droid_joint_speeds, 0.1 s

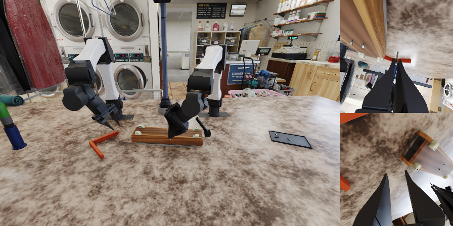R joints 1 10 103 67 57 -38, 338 -224 851, -2 55 -83, -62 65 44, 28. L joints 27 32 81 56 43 -67, 405 14 835, -21 -72 -67, 98 -20 -8, 6. Camera 922 -11 1167, -91 4 -41, 5 100 -1

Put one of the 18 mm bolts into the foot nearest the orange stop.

[0.00, 0.00, 0.00, 0.00, 0.00, 0.00, 0.63, 0.38, 0.21, -0.32, -0.18, -0.38, 0.00, 0.96]
